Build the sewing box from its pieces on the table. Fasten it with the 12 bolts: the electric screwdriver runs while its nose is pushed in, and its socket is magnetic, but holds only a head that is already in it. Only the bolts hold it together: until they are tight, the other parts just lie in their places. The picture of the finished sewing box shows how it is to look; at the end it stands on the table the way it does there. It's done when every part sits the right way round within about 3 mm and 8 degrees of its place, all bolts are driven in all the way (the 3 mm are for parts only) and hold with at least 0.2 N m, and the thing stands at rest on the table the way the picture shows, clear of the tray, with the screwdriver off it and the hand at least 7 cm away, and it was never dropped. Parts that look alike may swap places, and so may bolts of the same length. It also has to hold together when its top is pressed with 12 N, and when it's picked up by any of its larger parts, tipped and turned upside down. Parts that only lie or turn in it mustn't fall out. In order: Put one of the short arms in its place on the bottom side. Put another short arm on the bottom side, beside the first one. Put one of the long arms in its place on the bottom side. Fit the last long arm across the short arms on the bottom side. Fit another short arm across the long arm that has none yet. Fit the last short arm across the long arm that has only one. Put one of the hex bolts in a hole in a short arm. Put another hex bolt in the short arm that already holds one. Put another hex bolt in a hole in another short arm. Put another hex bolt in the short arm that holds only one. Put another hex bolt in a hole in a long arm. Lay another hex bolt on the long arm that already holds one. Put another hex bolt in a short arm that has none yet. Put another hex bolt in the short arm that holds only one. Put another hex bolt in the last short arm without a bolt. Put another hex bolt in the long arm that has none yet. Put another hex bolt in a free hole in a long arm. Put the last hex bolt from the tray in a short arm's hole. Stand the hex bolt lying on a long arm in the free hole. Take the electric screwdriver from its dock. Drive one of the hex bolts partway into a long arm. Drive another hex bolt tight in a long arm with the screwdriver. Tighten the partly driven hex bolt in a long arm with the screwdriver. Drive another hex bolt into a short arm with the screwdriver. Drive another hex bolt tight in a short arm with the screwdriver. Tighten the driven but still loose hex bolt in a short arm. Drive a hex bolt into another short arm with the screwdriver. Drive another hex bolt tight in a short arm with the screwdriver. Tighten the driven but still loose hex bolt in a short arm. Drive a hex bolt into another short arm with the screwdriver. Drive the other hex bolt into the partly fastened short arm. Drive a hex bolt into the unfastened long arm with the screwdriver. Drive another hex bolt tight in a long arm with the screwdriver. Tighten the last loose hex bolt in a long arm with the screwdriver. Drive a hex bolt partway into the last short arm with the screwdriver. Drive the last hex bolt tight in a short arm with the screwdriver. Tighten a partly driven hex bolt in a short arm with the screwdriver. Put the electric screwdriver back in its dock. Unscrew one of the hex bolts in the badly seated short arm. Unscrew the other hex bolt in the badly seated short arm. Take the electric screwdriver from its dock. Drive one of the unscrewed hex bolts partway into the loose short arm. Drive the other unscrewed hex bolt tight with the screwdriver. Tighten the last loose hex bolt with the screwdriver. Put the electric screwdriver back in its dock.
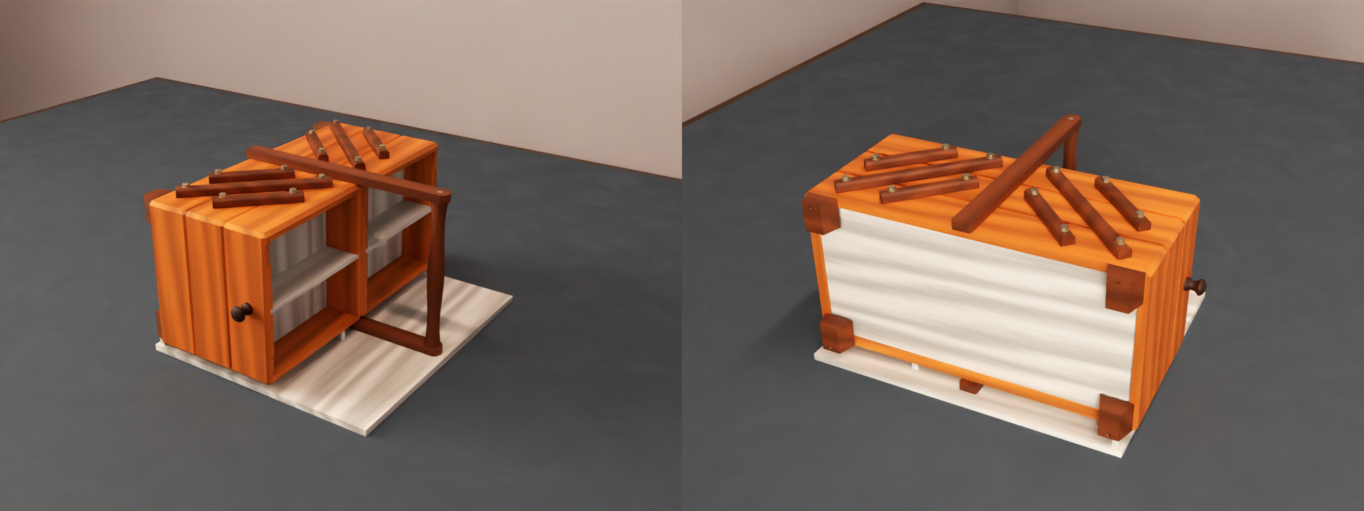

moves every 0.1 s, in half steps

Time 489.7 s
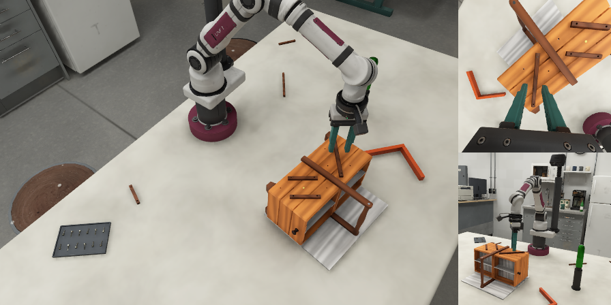C551 R563685400501600499400501505030

R497468564502508499500
R496478584504510499500
R494490598507510503500
R492504605506510505500
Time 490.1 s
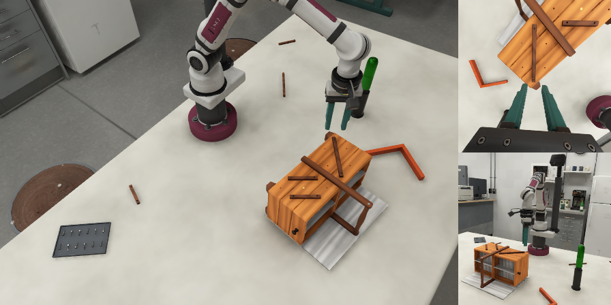C551 R562680416501600500401501512030

R490514606506508505500
R490522606507508507500
R488532603506508508500
R488536603506508508500
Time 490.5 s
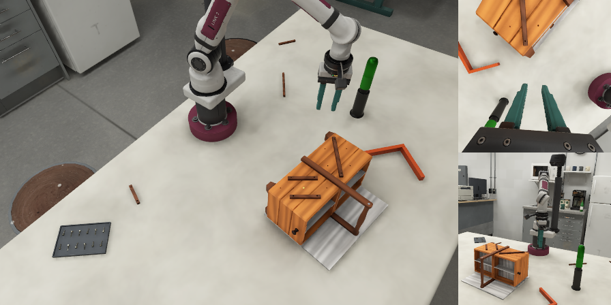C551 R560684439497600503402496518030

R489538601506506508500
R487536598503506508500
R481536597501506509500
R480538596500506507500
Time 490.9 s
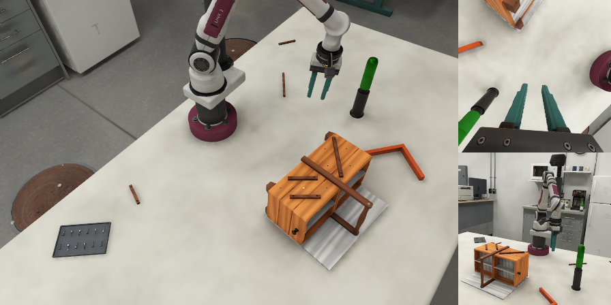C551 R557692460491600504403490523030

R482542594502506506500
R482542594501504504500
R481542597500504503500
R479538597498500501500
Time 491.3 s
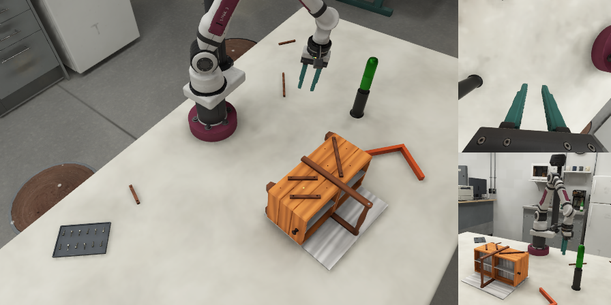C551 R553701480488599502404488526030

R475536595499498498500
R474536593499494496500
R476540594500490493500
R476544589503486490500
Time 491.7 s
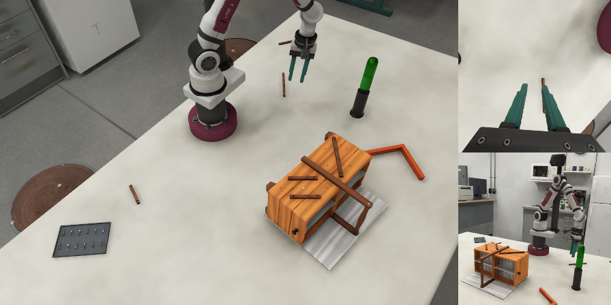C551 R547709500491600499403491522030

R474548583503482488500
R476546569505482489500
R477540551506484491500
R483530532505488494500
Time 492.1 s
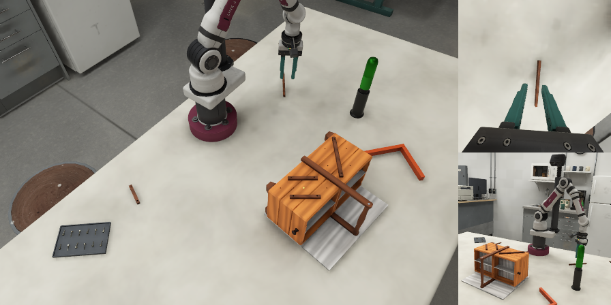C551 R543717513498600499401498511030

R492520516
R496510505
hold
hold
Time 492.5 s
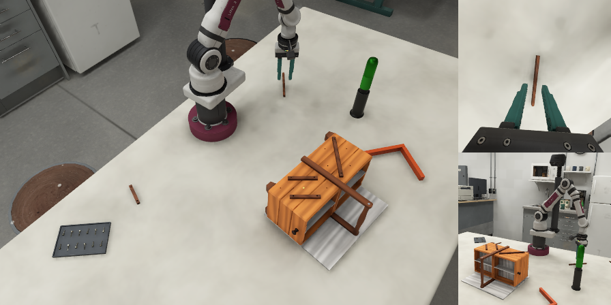C551 R541721516500600501400500507030

R501500502
hold
hold
hold
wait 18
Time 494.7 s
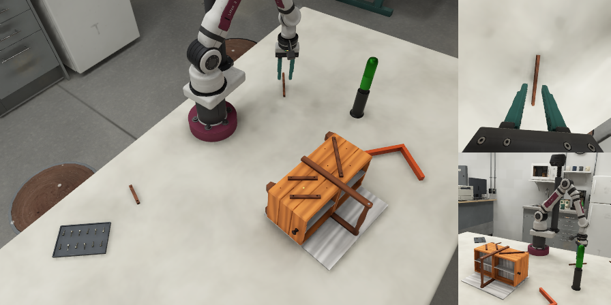C551 R541721517500600501400500507030

R502504499
R504510499
R509518499
R509526496
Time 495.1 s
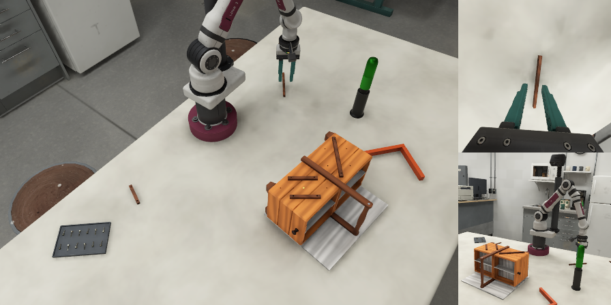C551 R542724516500600501400499507030

R508528497500502500500
R503520498
R502510499
R504504499
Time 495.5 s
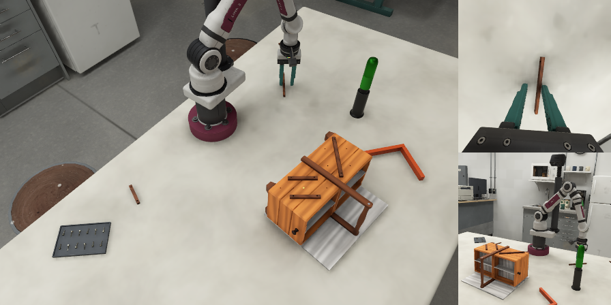C551 R543728516500600501400499508030

R509500499
R510498497
R513496498
R516496501
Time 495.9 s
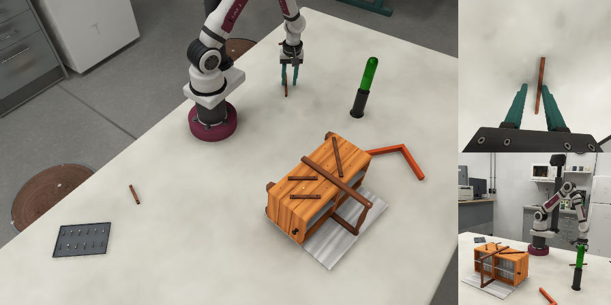C551 R546727516500600501400499508030

R516498501
R516500498
R515498497
R512498499
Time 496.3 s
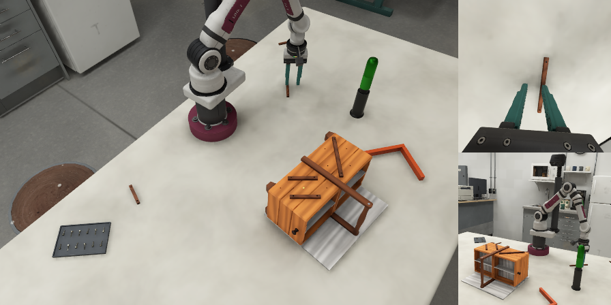C551 R549727515500600501400499508030

R506496501
R503492500
R496488501
R485486503
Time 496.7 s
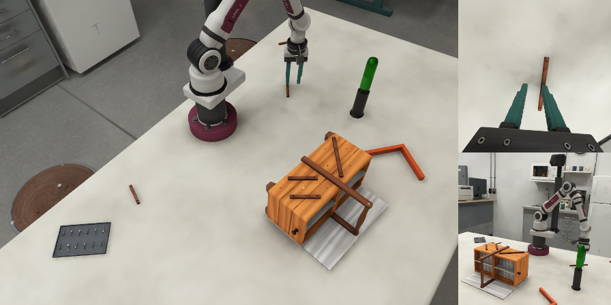C551 R549725516500600501400500508030

R478486504
R480490502
R487494502500500500500
hold
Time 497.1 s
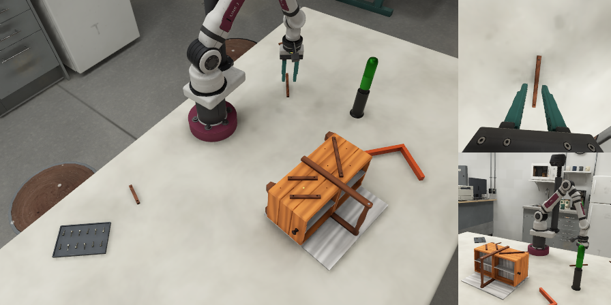C551 R545723516500600501400500508030

hold
hold
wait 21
R498504501
R497512500
